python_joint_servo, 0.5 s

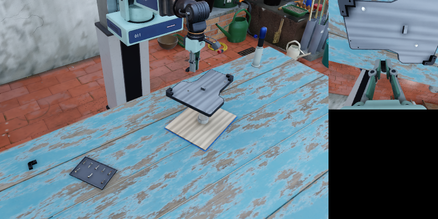R joints 4 98 24 24 0 -95 -25, 564 -34 238, 5 -1 -100, 36 -93 3, 12. Torso joints 665. Base. Camera 1348 -706 878, -63 42 -65, 55 83 0
arm.servo_j([0.064, 1.711, 0.024, 0.024, -0.008, -1.657, -0.436])
arm.gripper.move(0.012)
torso.move(0.665)
base.move(0.000, 0.000, 0.000)

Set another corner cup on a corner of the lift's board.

arm.servo_j([-0.118, 1.682, 0.042, 0.041, -0.002, -1.677, -0.193])
arm.gripper.move(0.000)
